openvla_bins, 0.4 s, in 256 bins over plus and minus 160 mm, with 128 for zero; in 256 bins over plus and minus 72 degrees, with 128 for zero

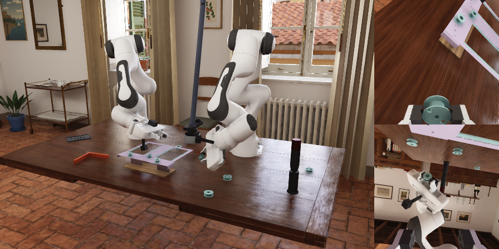R -122 57 1602, 85 41 -34, 41 -10 90, 47. L 72 141 1487, -66 54 53, 1 -69 72, 28. Camera 669, -1 -96 -27

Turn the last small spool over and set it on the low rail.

151 119 116 127 138 101 148 85 93 154 176 105 132 72
